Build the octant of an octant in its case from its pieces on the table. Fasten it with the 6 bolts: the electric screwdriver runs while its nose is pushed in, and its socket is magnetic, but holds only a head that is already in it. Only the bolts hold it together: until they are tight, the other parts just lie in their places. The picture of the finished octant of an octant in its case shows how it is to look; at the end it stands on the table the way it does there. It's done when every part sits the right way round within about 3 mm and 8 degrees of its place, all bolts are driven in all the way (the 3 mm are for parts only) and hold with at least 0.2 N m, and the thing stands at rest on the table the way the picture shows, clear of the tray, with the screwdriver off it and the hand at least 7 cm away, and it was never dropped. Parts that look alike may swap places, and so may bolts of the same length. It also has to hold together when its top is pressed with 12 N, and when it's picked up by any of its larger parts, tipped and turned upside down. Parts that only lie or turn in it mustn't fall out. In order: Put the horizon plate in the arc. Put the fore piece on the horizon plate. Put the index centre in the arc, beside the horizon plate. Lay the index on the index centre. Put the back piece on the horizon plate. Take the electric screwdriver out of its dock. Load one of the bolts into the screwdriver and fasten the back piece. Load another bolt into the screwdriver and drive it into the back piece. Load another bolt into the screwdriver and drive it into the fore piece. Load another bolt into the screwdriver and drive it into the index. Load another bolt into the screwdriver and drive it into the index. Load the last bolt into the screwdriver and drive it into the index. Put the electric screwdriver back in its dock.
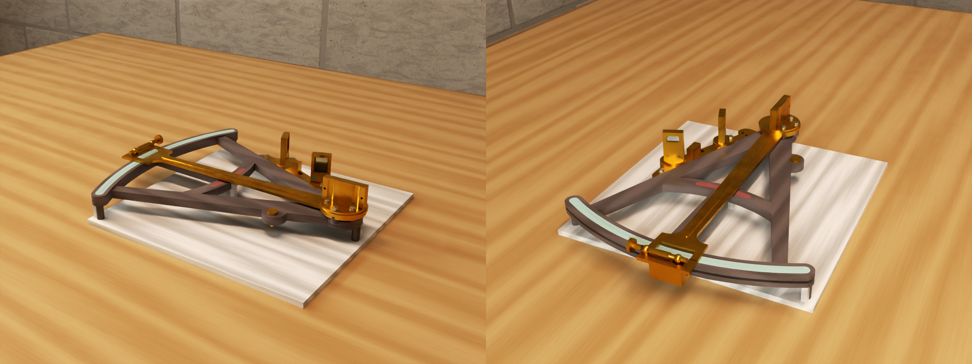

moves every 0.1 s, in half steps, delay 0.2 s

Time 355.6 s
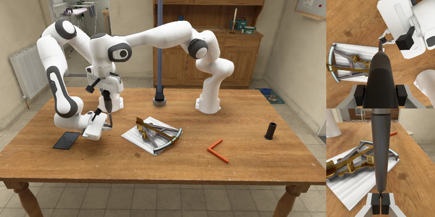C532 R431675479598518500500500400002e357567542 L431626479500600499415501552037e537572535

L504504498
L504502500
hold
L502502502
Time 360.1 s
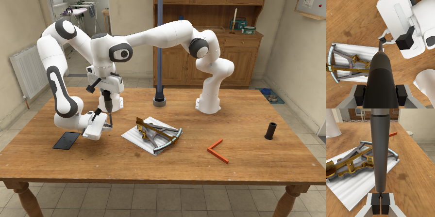C532 R432675479598518500500500400002e357567542 L431626479499600499415500552037e538571535

L498500498
hold
hold
hold
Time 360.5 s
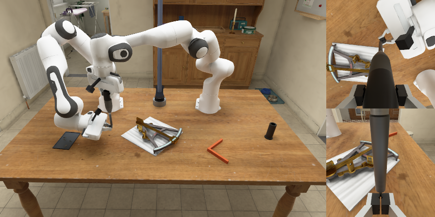C532 R431675479598518500500500400002e357567542 L431626479500600499415501552037e538572535

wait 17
L500498500500506500500
L500500500500516500500
L500500500500530500500
L500500500500544500500
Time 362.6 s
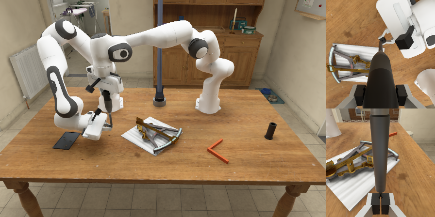C532 R431675479598518500500500400002e357567542 L431626479500600499416501555037e538572535

L500500500500554500500
L500500500500558500500
L502500500500558500500e509504486
L502500500500558500500
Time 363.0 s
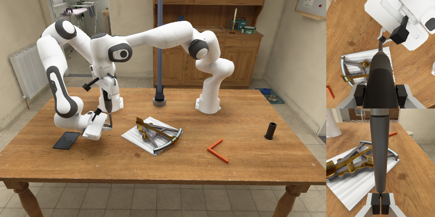C532 R431675479598518500500500400002e357567542 L431626479500600499440501580037e538572534

L500498500500560500500
L500498500500560500500
L502498500500560500500
L502496498500558500500
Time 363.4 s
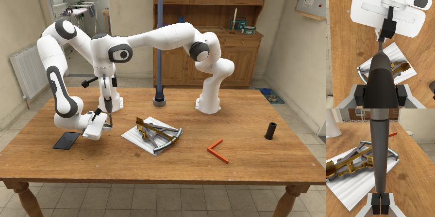C532 R431675479598518500500500400001e357567542 L431627479499600499481501598037e540573532

L502496498500556500500
L500498498500550500500
L500498500500532500500
L500498502498502500500
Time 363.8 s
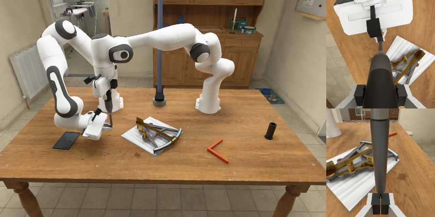C532 R431675479598518500500500400001e357567542 L432627479499600500524500597037e541574530

L500496500500484500500
L500496500500484500500
L500496500500490500500
hold
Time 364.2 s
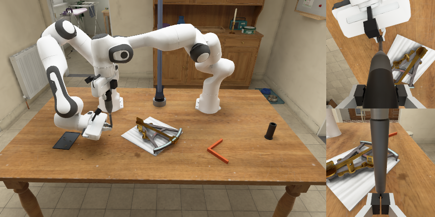C532 R431675479598518500500500400002e357567542 L432627479499600500525500597037e541574530

hold
hold
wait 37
L500498500500484500500
L498498500500470500500
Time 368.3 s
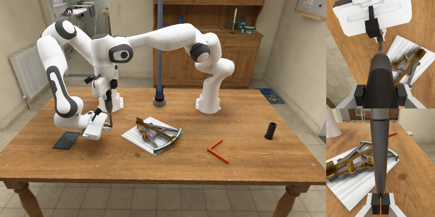C532 R431675479598517500500500400002e357567542 L432627479499600500523501597037e541574530

L498500500500488500500
L500498500498514500500
L502498500500518500500
R502500500500500500521
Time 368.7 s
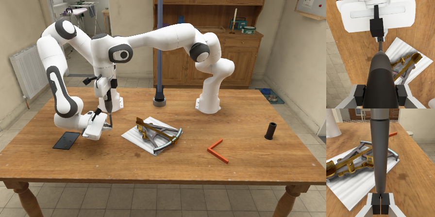C532 R431675479598518500500500400001e357567542 L431627479499600499512501599037e540574531

hold
hold
hold
hold
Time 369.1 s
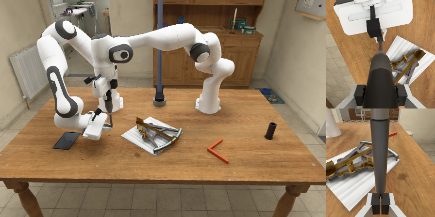C532 R432675479598518500500500400003e357567542 L432627479499600500519501598037e541574531

hold
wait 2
R496500500
R480498499
R458494498498498500503
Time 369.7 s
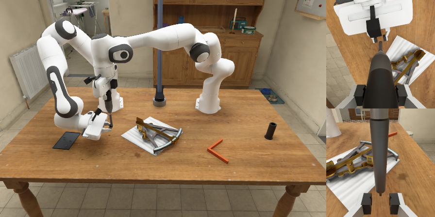C532 R432675479598518500500500400022e357567542 L431627479499600500519501598037e540574531

R436494499490488502500 L516496505500492500500
R426496504478474505500e487504511 L537496512500482500500
R432502507470462509495 L565504517498470498500
R443508509463456510494 L585518522500460498500
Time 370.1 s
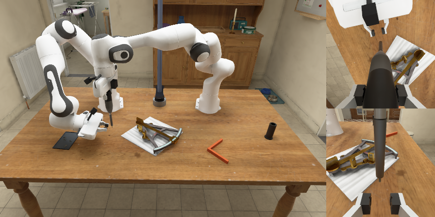C532 R424674478598518502503497400025e357566544 L433627479499600500517500598037e542573531

R451512510461454510500 L599528523500454496500
R451512510461452510500 L603530523500454496500
R451512510461452512500 L599530523500456496500
R454510508461452512497 L591530518500460496500
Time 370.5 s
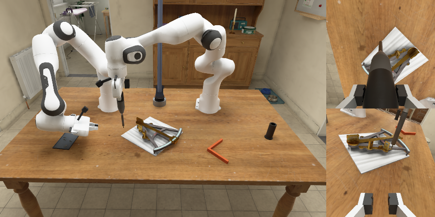C532 R411675480593528525532474409019e355568544 L449630484500600498490502599037e555559537

R454508506461452512500e508494498 L567532513500470496500
R454508504461452512500 L544536508500480498500
R452510504461454512500 L524542505
R456510506461454512500 L512544503e503506482
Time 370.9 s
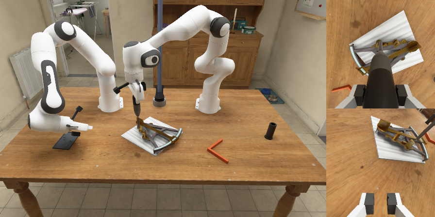C532 R400677482578545544562455436016e357567543 L467638487503600499462502593037e563550548

R456512508461452512500 L504538500500500498500
R456512506463452512497 L502528500
R454510504461454512507 L500514500
R452510504461454512505
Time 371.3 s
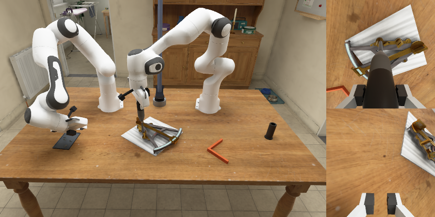C532 R391679483557565551582448475016e360563544 L470647488504600499458503591037e564551546

R452510504461454512500
R452510504461454512500
R452508504459456510500e524470533
R452506504459456510500
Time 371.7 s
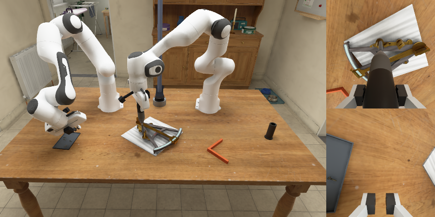C532 R380682484534582546587454518012e366558548 L470649488504600499458503591037e564551545

R454508504461456512500 L500498500
R456508502461454512500
R454510502461454512503 L500498500
R454514500461456510500
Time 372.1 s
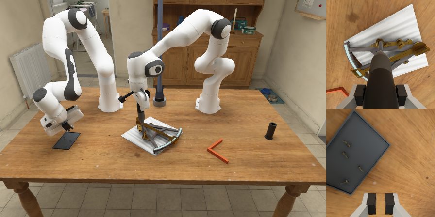C532 R370683485514595529576471558011e371552555 L471649488504600499458503591037e564551545

R464538500468466508500
R478564501478478505500
R492566502488488501503
R498546502496496502497e463530478
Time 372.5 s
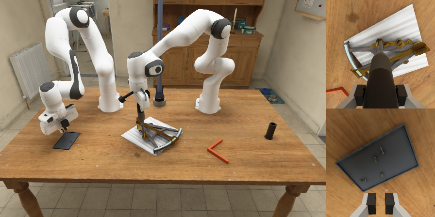C532 R361687485501600505555495583011e371551558 L471649488504600499458503591037e564551545

R500522502
hold
hold
hold
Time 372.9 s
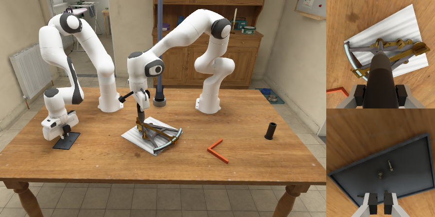C532 R360697485500600500550500586008e363557554 L471649488504600499458503591037e564551545

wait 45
L502500500
L502502500
L502504500
L500504500
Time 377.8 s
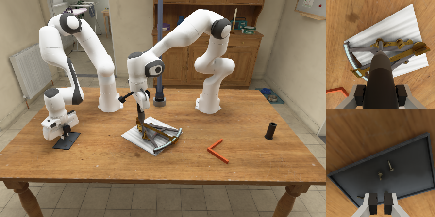C532 R360697485500600500551500586008e363557554 L471649488504600499458503591037e564551545

L500504500
hold
hold
hold
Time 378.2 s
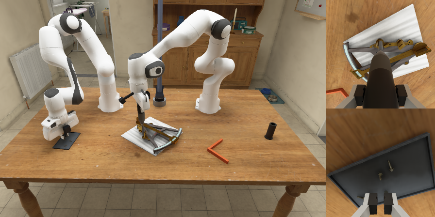C532 R360697485500600500551500586008e363557554 L471650488503600499458503591037e564551544

hold
hold
L500500500
L500506500
L500508500
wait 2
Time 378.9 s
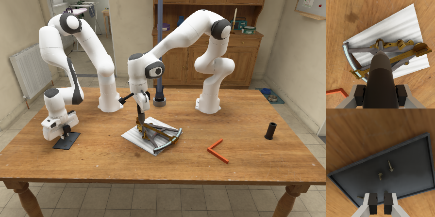C532 R360697485500600500551500586008e363557554 L471651488504600499458503591037e563552544

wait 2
L500504500
L500508500
hold
L502508500
hold
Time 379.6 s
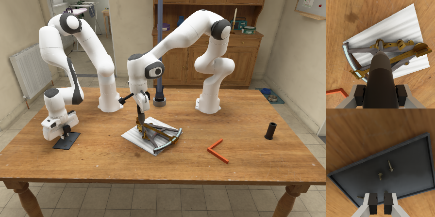C532 R360697485500600500551500586008e363557554 L471651488504600499458503591037e563552543

L502508500
hold
L502508500
L502508500
